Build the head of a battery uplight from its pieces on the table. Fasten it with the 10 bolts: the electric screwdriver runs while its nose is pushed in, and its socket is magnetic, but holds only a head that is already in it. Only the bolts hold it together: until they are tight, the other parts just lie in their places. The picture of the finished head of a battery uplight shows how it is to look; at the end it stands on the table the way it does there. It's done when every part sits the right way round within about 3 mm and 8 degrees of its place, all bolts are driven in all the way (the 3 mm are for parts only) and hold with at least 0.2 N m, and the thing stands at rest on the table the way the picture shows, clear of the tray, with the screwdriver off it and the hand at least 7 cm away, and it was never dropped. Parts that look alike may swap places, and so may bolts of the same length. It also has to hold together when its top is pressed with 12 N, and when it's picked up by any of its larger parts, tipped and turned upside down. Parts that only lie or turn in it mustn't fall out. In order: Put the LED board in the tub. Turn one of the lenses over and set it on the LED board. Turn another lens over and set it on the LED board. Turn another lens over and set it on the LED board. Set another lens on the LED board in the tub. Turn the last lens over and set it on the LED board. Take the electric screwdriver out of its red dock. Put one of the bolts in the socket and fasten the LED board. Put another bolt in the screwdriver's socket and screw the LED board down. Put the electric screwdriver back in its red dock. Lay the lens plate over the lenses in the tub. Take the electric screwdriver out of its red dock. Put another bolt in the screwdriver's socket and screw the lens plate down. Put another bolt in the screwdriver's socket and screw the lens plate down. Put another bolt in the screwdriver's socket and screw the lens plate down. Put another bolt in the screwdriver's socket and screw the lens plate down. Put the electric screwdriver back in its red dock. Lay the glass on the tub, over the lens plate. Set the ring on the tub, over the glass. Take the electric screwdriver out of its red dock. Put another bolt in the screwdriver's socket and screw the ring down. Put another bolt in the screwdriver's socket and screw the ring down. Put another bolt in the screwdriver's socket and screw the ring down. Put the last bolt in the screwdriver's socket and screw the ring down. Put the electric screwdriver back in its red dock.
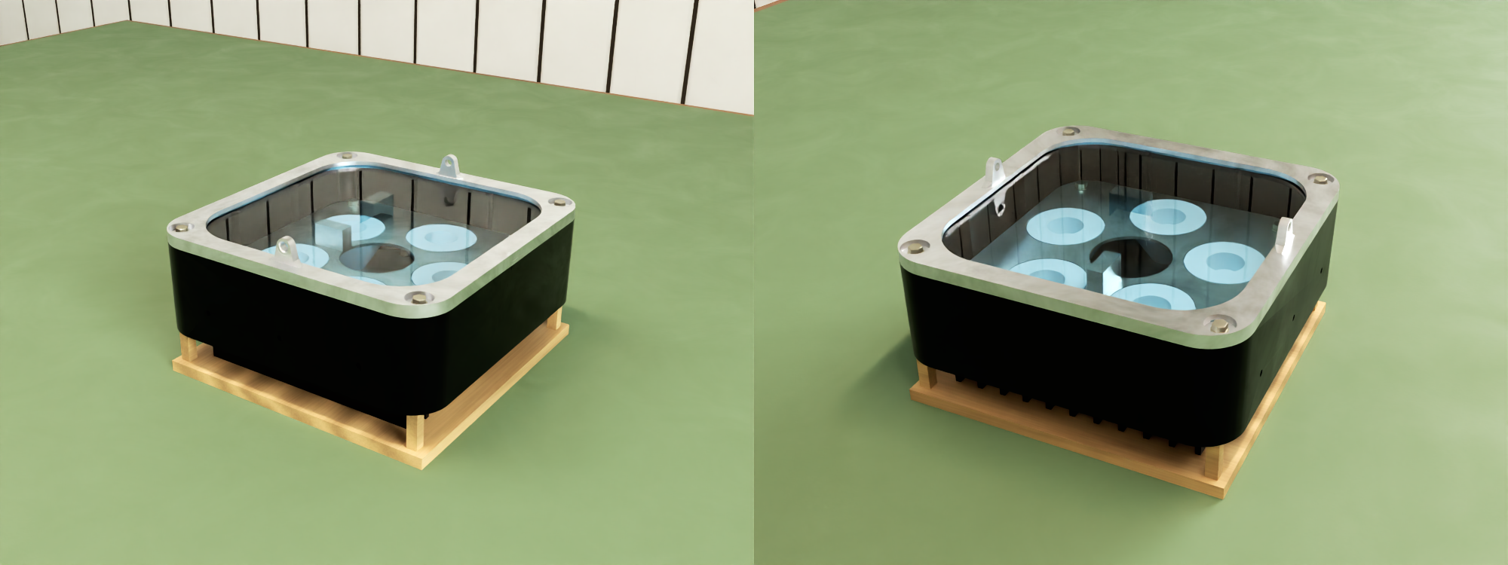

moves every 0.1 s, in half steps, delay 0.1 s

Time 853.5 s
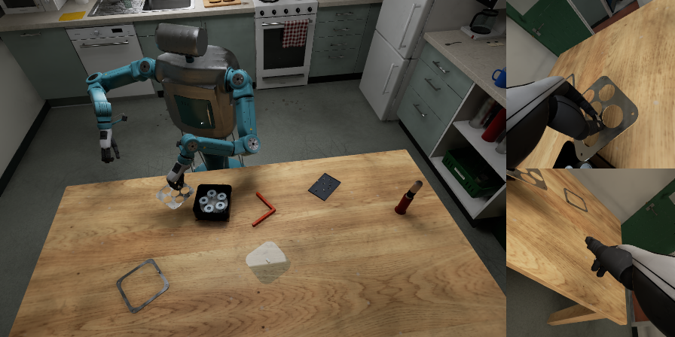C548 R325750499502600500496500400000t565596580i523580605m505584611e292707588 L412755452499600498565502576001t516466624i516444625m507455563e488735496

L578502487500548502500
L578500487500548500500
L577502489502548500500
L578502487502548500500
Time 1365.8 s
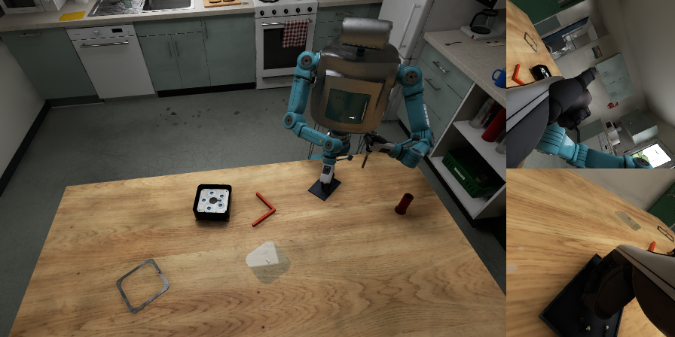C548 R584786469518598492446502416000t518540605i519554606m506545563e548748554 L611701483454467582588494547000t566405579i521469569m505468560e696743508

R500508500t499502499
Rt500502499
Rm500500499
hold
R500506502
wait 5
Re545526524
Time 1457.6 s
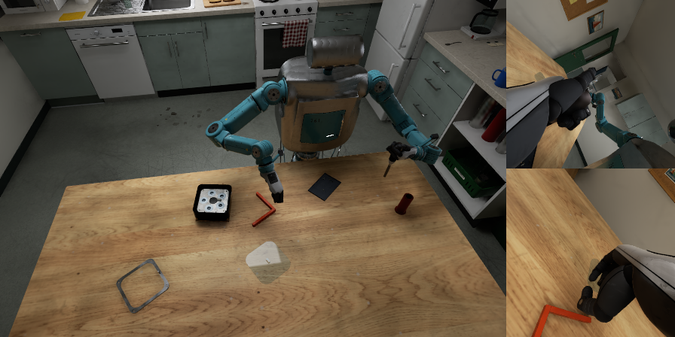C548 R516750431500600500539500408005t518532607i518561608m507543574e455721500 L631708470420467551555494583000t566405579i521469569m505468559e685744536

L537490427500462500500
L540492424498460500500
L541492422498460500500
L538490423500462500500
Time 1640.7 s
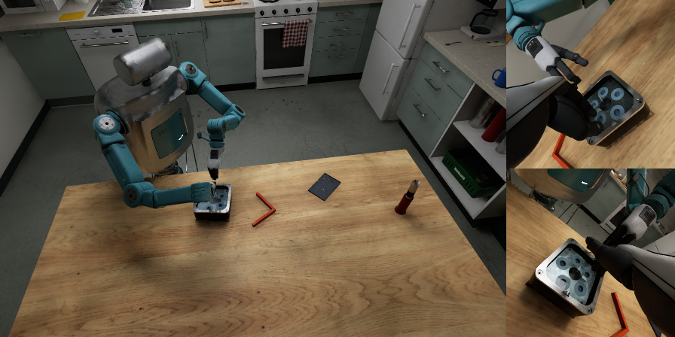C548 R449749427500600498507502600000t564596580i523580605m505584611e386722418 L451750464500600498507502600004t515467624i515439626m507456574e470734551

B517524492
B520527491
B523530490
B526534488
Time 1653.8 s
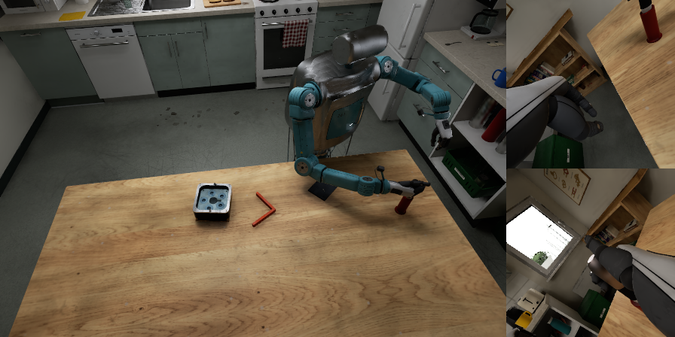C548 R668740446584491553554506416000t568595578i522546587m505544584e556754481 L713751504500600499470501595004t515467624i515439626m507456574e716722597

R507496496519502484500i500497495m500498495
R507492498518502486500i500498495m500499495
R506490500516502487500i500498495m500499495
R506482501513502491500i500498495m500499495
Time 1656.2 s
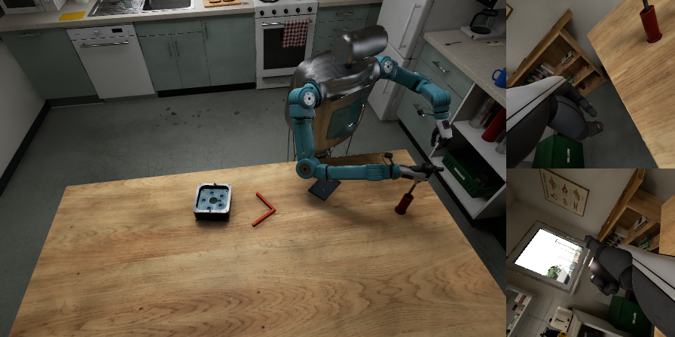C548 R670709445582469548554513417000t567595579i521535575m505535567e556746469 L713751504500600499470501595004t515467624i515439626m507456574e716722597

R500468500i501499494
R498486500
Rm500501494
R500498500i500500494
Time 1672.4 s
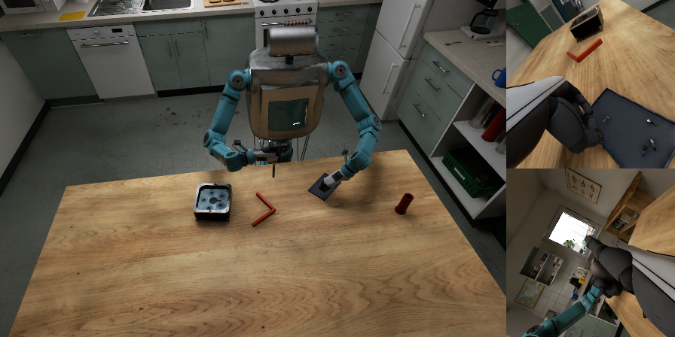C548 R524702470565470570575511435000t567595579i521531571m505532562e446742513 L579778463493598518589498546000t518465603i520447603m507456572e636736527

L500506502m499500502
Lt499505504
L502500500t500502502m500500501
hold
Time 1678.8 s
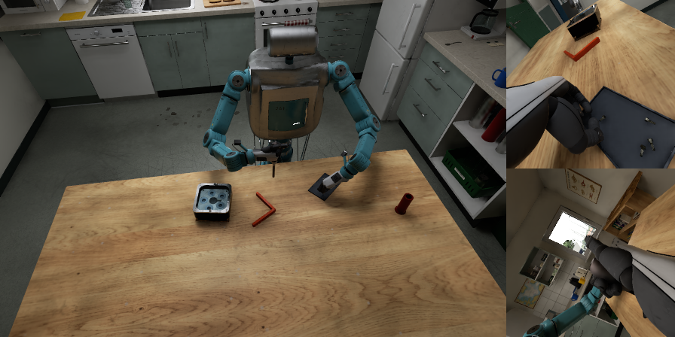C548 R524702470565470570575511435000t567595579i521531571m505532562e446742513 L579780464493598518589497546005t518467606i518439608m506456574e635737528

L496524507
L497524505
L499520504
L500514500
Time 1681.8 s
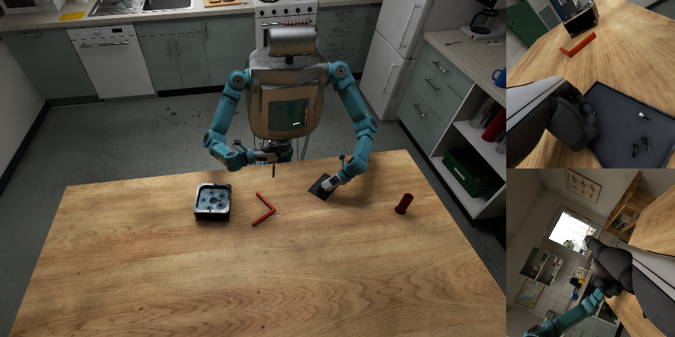C548 R524702470565470570575511435000t567595579i521531571m505532562e446742513 L578786465493598518589498546000t518460605i519446606m506456563e634739529

L500502500t500498499
L500496500
Lt500497499i500503499
L500496500
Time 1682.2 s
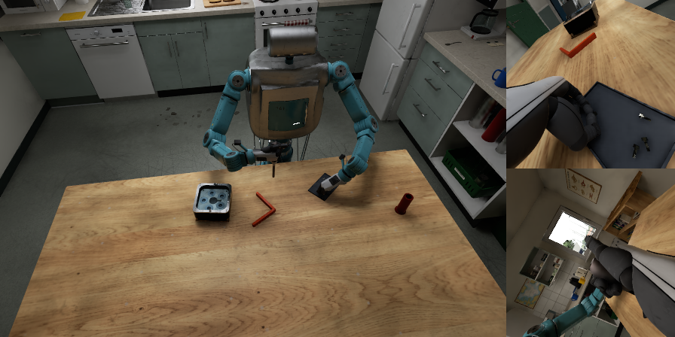C548 R524702470565470570575511435000t567595579i521531571m505532562e446742513 L578786465493598518589498546000t518460605i519446607m506455563e634739529

hold
hold
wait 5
L502498500
hold
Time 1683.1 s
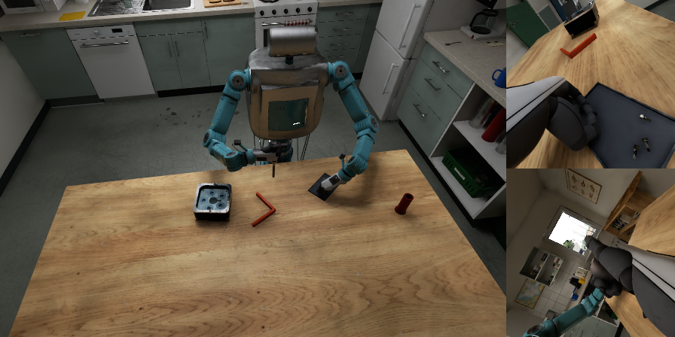C548 R524702470565470570575511435000t567595579i521531571m505532562e446742513 L578785465493598518589498546000t518459605i519446607m506455563e634739529

L500496500
L500494500
L500494500
L500494500
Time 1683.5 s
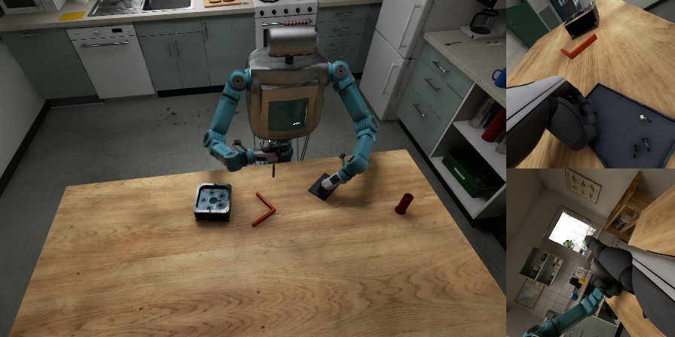C548 R524702470565470570575511435000t567595579i521531571m505532562e446742513 L579784465493598518589498546000t518459605i519446607m506455563e634739529

hold
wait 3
Li501504498
hold
Lt501494497i502506496m500500501
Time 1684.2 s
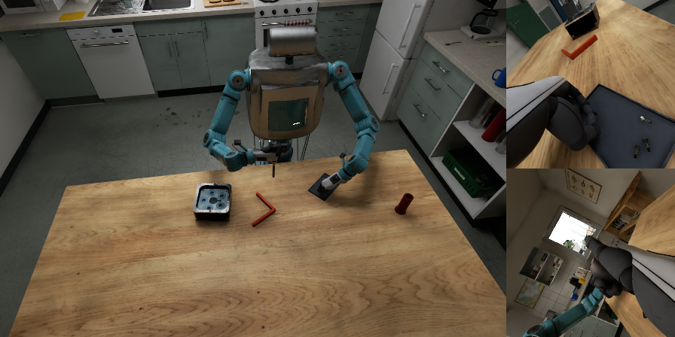C548 R524702470565470570575511435000t567595579i521531571m505532562e446742513 L578784465493598518589498546000t518459605i519446607m506455563e634738529

Lt501488494i502511493m500500502
Lt502484490i502515489m500500501
Li502515489
L500496500i503516489m500500499
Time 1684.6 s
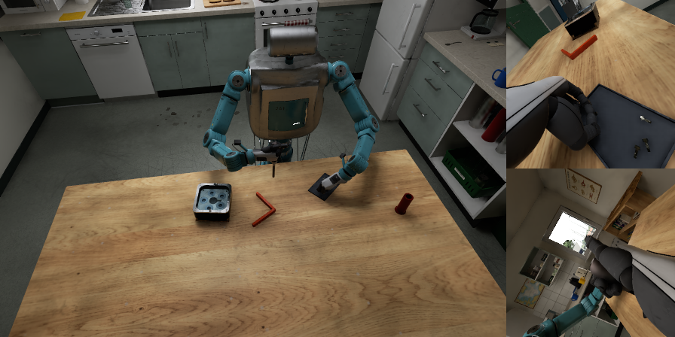C548 R524702470565470570575511435000t567595579i521531571m505532562e446742513 L578784465493598518589498546000t518459606i520447607m506455564e634739529

L502486500
L502476500t503484490
L500468500
L500468500
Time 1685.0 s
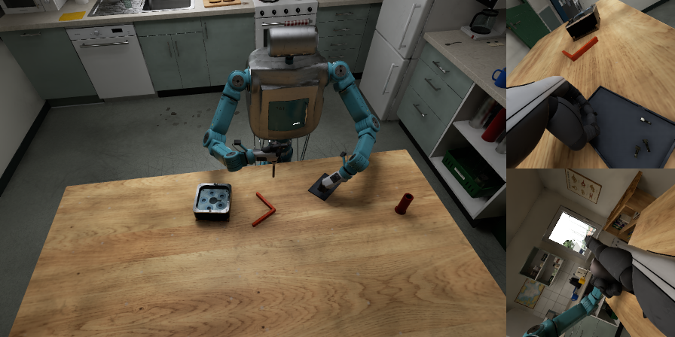C548 R524702470565470570575511435000t567595579i521531571m505532562e446742513 L579781465493598518589498546000t517459606i519447608m506455563e635738529

L500476500
L498484500
L498492500
hold
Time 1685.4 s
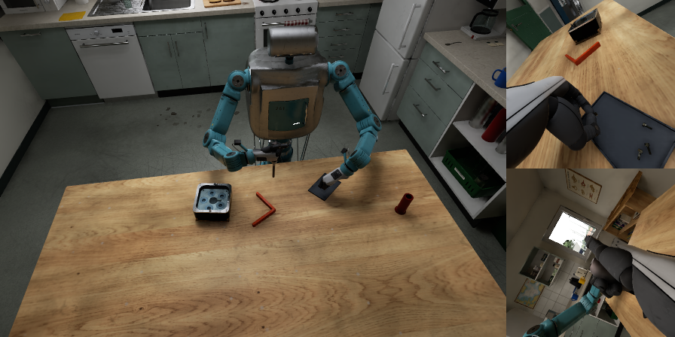C548 R524702470565470570575511435000t567595579i521531571m505532562e446742513 L579775465493598518589498546000t517459606i519447608m506455563e636736528

hold
hold
hold
hold
hold
Li504516488
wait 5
L500498502502500500500
L497494503503498503500
L490486506509494506500
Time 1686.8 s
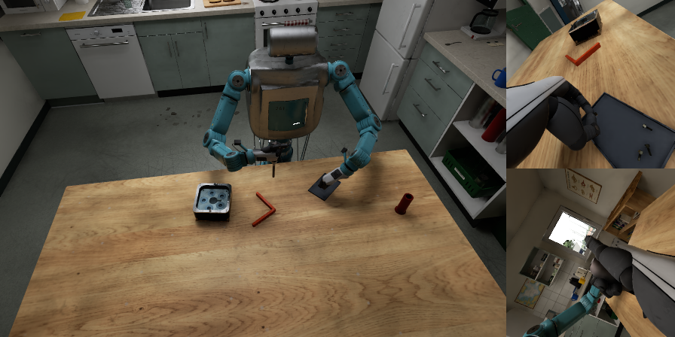C548 R524702470565470570575511435000t567595579i521531571m505532562e446742513 L578775465492598519589498546000t517459606i519447608m506455563e636736528

L485478511515492508500t504484490
L478466515520488511500
L471456517525486517500
L468454519528484520500
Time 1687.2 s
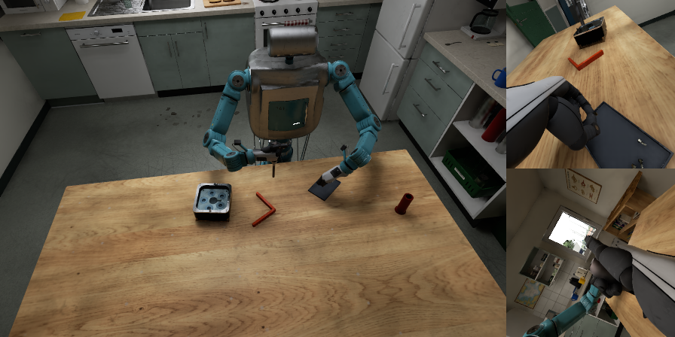C548 R524702470565470570575511435000t567595579i521531571m505532562e446742513 L575770468485595527586499551000t517459606i519447608m506455563e635736527

L470454519530484520500
L473458518530484520500
L473458516530486520500
L474462514528488520500
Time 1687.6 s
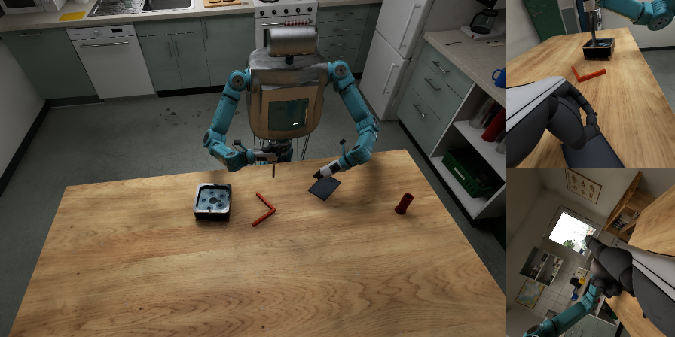C548 R524702470565470570575511435000t567595579i521531571m505532562e446742513 L568760472468584544579498561000t517459606i519447608m506455563e634736526

L475466510528488520500
L475470510526488521500
L473472510526490521500
L475474508524490521500
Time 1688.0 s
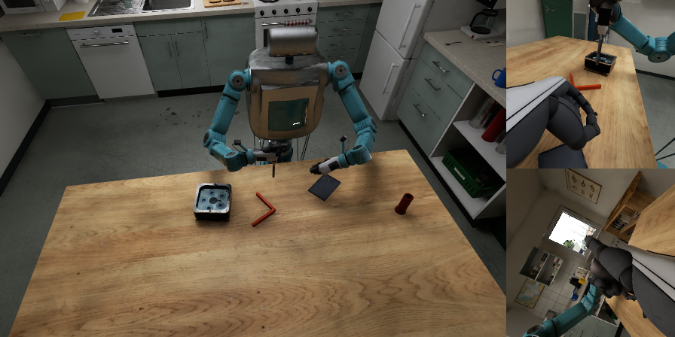C548 R524702470565470570575511435000t567595579i521531571m505532562e446742513 L561751476452567556574496567000t517459606i519447608m506455563e632738526

L478480507524490521500
L479482503523490522500
L480484499523490522500
L481488495521490524500
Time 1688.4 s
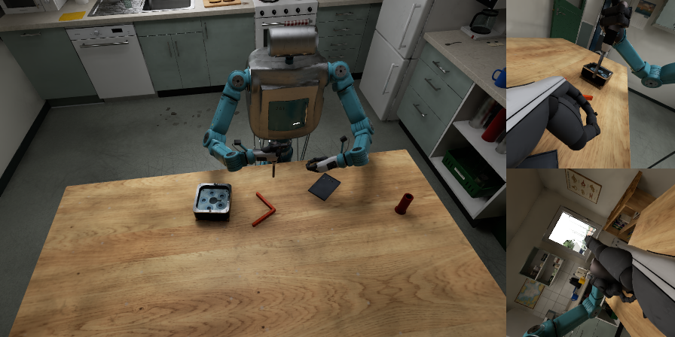C548 R524702470565470570575511435000t567595579i521531571m505532562e446742513 L556745477438547563569495572000t517459606i519447608m506455563e629741528

L481490493519490523500
R510494502 L484496490518490525500
R524484504500496500500 L485502488518488527500
R546472508500492500500 L488510482517486529500
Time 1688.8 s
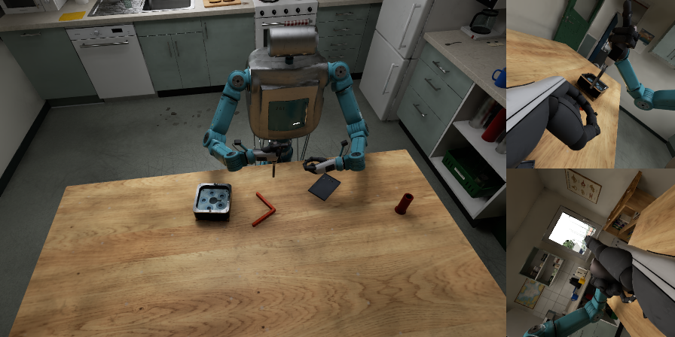C548 R525701470565470570575511435000t567595579i521531571m505532562e446742512 L551742476427525563565495576000t517459606i519447608m506455563e624745530

R568460509500490502500 L491514477517486531500
R581450513498488501500 L495520472516484533500
R585446516498488500500 L497526470514482533500
R583446515500490500500 L501526473511484530500i504516487
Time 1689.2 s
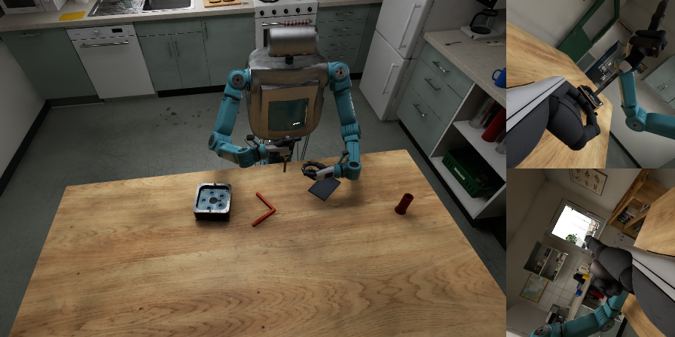C548 R538693472559470575580511441000t567595579i521531571m505532562e455739505 L549744470418499557557499582000t518459606i519447608m506455563e617750533

R579448514500490500500 L502520478509486523500
R563460510500492502500 L500516484506490516500
R544472507500494502500 L501510490504494509500
R522484504
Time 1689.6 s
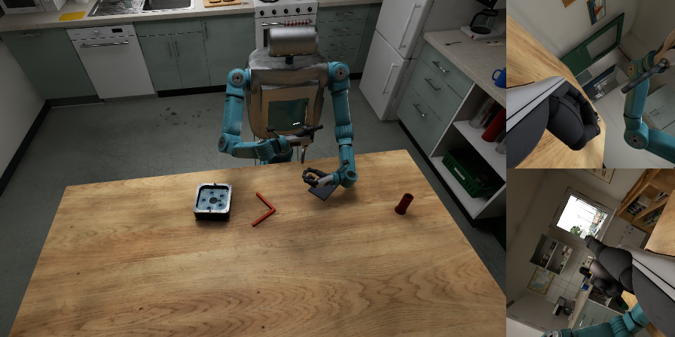C548 R554683475553470580585511448000t567595579i521531571m505532562e468733496 L549748465414480547548502588000t518459606i519447608m506455563e610753534

R508492502
hold
hold
hold
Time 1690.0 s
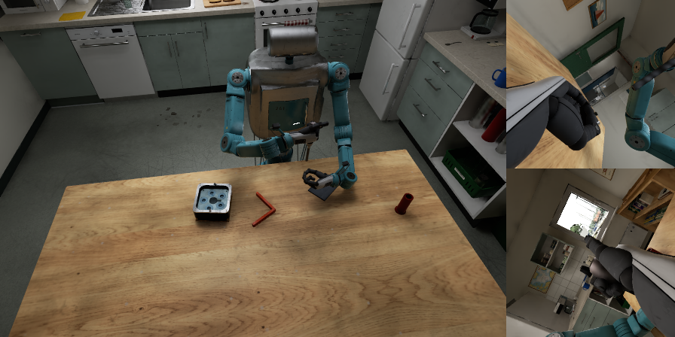C548 R557681475552470580585511449000t567595579i521531571m505532562e470731495 L549748464414478546547503588000t518459606i519447608m506455563e609753534

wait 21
Lt504485491
hold
hold
hold
hold
hold
R498504501500494500500
R496508501500486500500
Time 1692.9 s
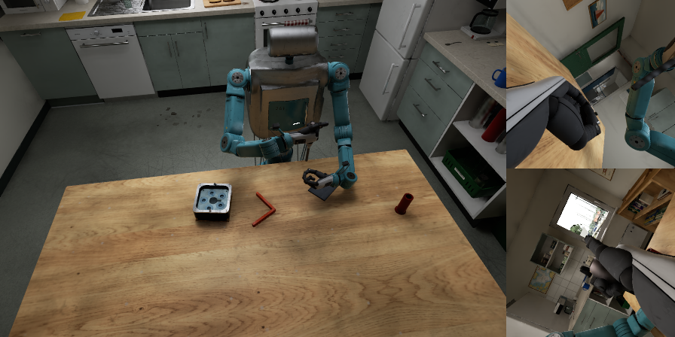C548 R557681475552470580585511449000t567595579i521531571m505532562e470731495 L549748464414479546547503588000t518459606i519447608m506455563e609753534

R492518500498474500500
R487528503498462500500
R485532502500454500500
R484534504500452500500
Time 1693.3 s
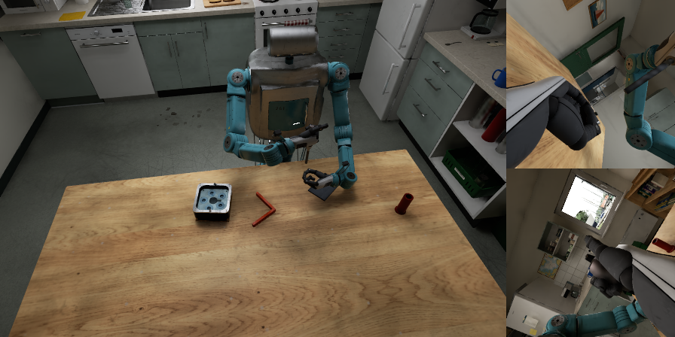C548 R555685476536470588593511466000t567595579i521531571m505532562e475730493 L549748464414479546547503588000t518459606i519447608m506455563e609753534

R488532505498460500500
R492528506498470500500
R495524505498482500500
R497524503
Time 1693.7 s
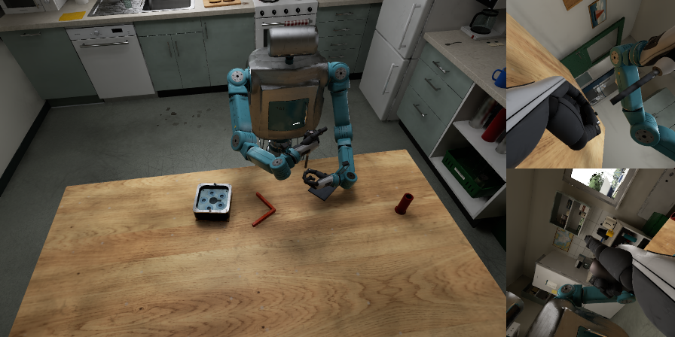C548 R551692477509469595599510494000t567595579i521531570m505532561e484724491 L549748464414479546547503588000t518459606i519447608m506455563e609753534

R500518502
R500512500
hold
hold
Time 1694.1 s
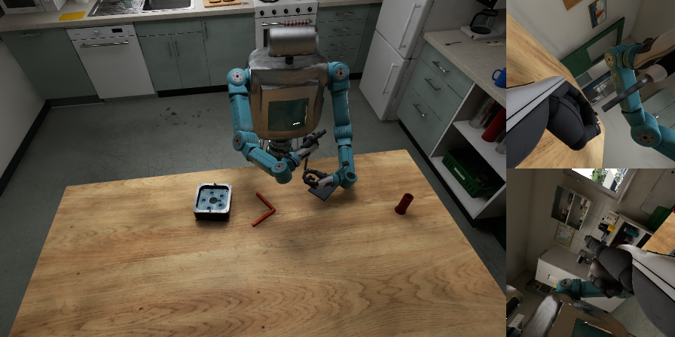C548 R550696477506470595599510497000t567595579i521531570m505532561e485724491 L549748464414479546547503588000t518459606i519447608m506455563e609753534

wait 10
Li504516486
hold
hold
hold
hold
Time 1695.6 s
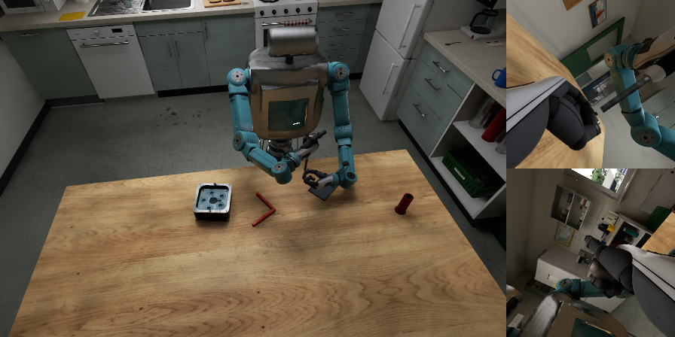C548 R550696477506470595599510497000t567595579i521531570m505532561e485724491 L549748464414479546547503588000t518459606i519447608m506455563e609753534

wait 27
Lt503485492
hold
hold
hold
hold
L500496500499502498500
L500492500499504496500
L500490500500504494500
L500490500
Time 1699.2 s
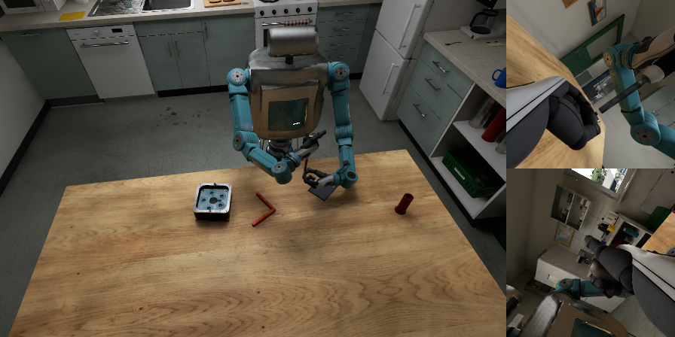C548 R550696477506470595599510497000t567595579i521531570m505532561e485724491 L549747464414481548549502587000t518459606i519447608m506455563e610752533

L500490498500502498500
hold
L500496500
L500496500
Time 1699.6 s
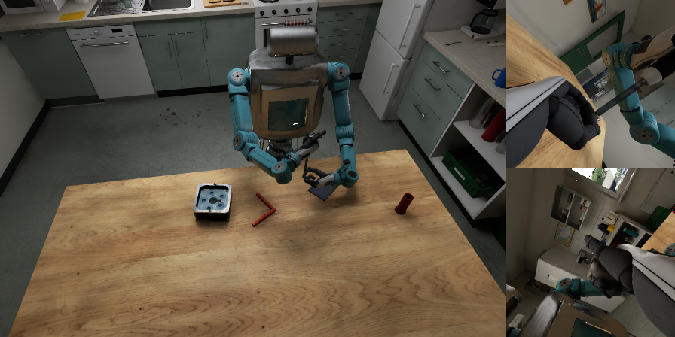C548 R550696477506470595599510497000t567595579i521531570m505532561e485724491 L549746464415482549550501587000t518459606i519447608m506455563e611752532

L500498498
L501498496
L502498499
hold
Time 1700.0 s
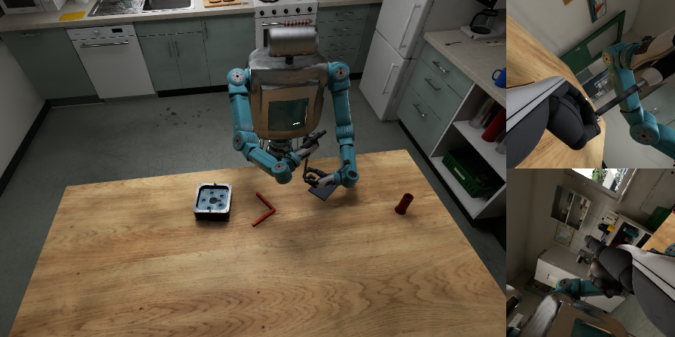C548 R550696477506470595599510497000t567595579i521531570m505532561e485724491 L549746464415482549550501587000t518459606i519447608m506455563e611751532

L501498502
L501498504
L499498504
Ri501501494 L498500501
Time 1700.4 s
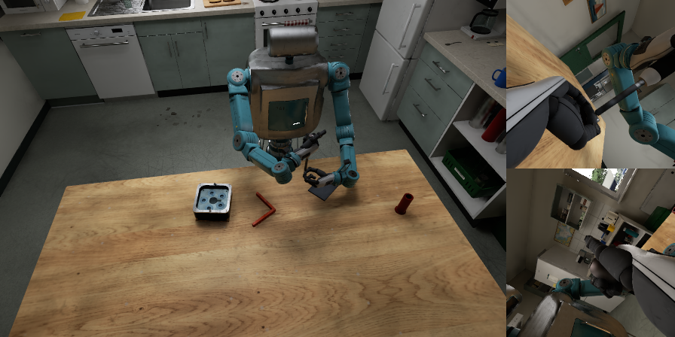C548 R550696477506470595599510497000t567595579i521531570m505532561e485724491 L549745464415482549550501587000t518459606i519447608m506455563e611752532

hold
L497500497t503486492
L499500498
L500500498
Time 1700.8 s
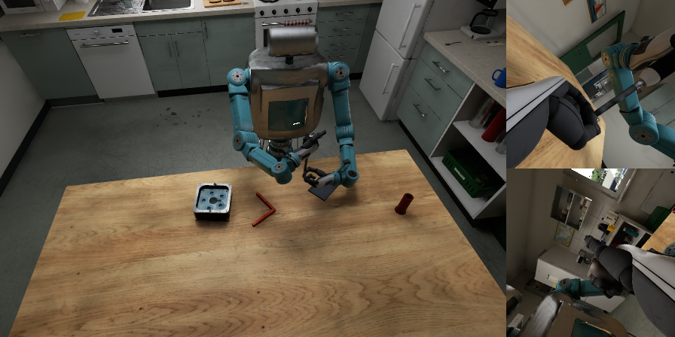C548 R550696477506470595599510497000t567595579i521531570m505532561e485724491 L549746464415482549550501587000t518459606i519447608m506455563e611752532

L502500499
L502500499
L502500500
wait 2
L500500502i504517485
L500498500
hold
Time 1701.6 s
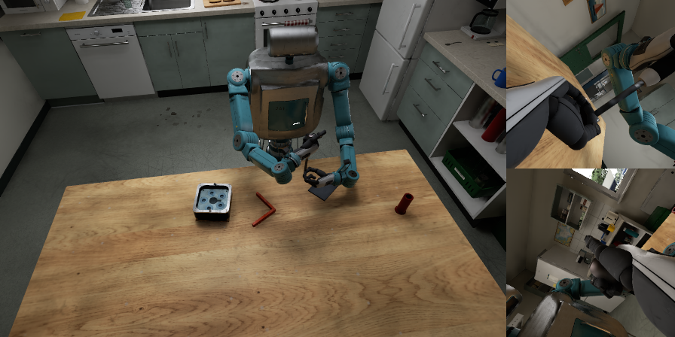C548 R550696477506470595599510497000t567595579i521531570m505532561e485724491 L549746464415482549550501587000t518459606i519447608m506455563e611752532

hold
L498498500
hold
L500498500
hold
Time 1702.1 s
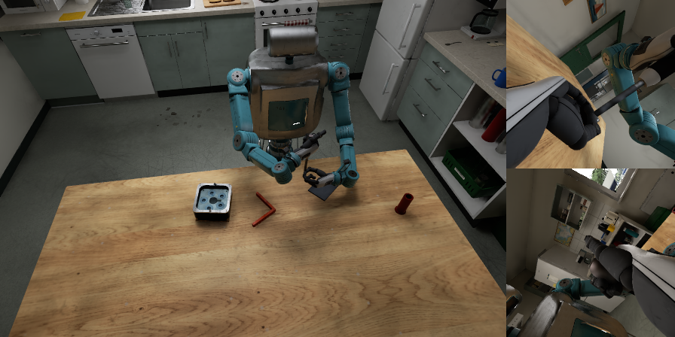C548 R550696477506470595599510497000t567595579i521531570m505532561e485724491 L549745464415482549550501587000t518459606i519447608m506455563e611752532

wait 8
Li504516487
Lt502493497i502509494
Lt500501500i501500500
Li500499500
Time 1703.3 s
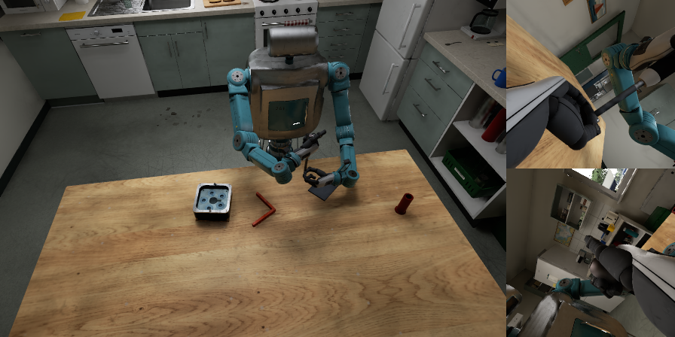C548 R550696477506470595599510497000t567595579i521531570m505532561e485724491 L549745464415482549550501587000t518459606i519447608m506455563e611752532

Lt500502500i500498500
Lt500503500i499497500
Lt501504500i500496500
Lt500508501i499494500m500501504
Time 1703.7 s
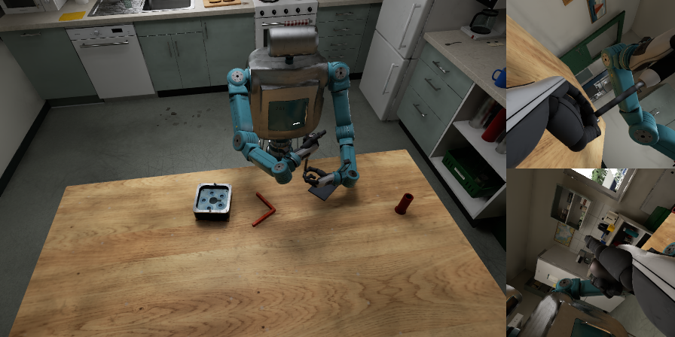C548 R550696477506470595599510497000t567595579i521531570m505532561e485724491 L549745464415482549550501587000t517461606i519444608m506455563e611752532

Lt501508501m500500506
Lt500505500m500500506
Lt500500499m500500506
Li500499500m500500502
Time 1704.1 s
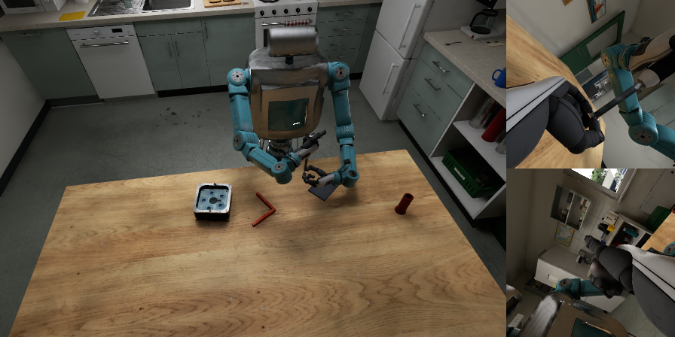C548 R550696477506470595599510497000t567595579i521531570m505532561e485724491 L549745464415482549550501587007t518469607i518439608m506456569e611752532

Lt500499500m500500502
Lm500500502
L500502500
L500504500m500500502
L498508501
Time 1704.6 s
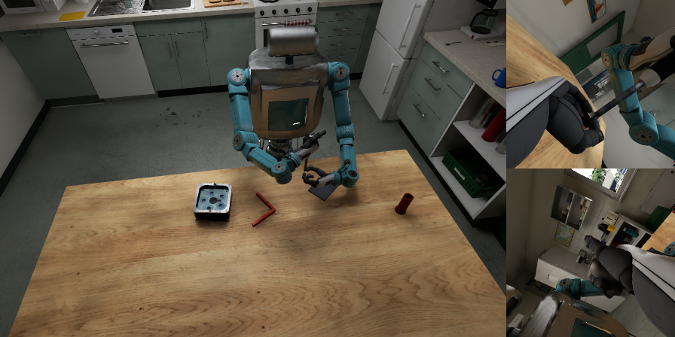C548 R550696477506470595599510497000t567595579i521531570m505532561e485724491 L549745464415482549550501587006t518468607i518438608m506456573e611752532

L500512502
L500514500
L500512500
L500508500
